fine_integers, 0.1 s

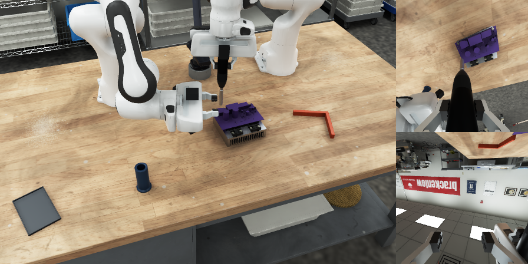R 505 -121 236, 30 95 0, -95 30 -1, 56. L 382 -49 286, 9 -3 -100, 34 94 0, 33. Camera 1307 -427 917, -70 22 -68, 30 95 0
50479,-12118,23603,-9904,13371,9785,5600,38177,-4869,28637,5190,29997,-254,3345

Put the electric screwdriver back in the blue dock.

50480,-11060,23502,-9800,13417,9723,5600,42535,-4994,29537,5107,30000,-258,0
